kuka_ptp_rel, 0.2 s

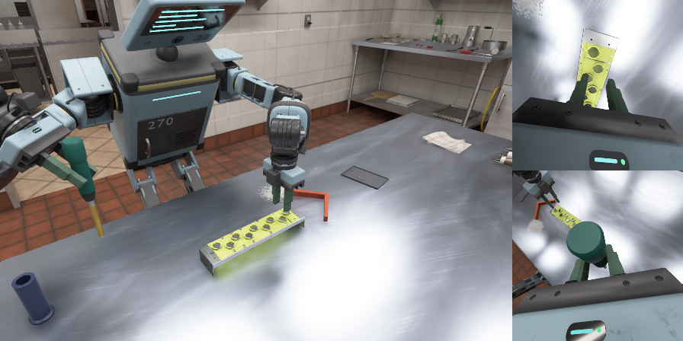R joints 82 58 -12 101 93 -92 -19, 545 -357 304, 47 55 -69, 76 -64 0, 29. L joints 114 9 -77 58 78 -96 -42, 635 73 107, 0 0 -100, 100 2 0, 33. Torso joints 353. Base. Camera 1145 -393 601, -70 52 -49, 60 80 0

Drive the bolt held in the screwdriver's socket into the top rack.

R: GRIP(0.0)
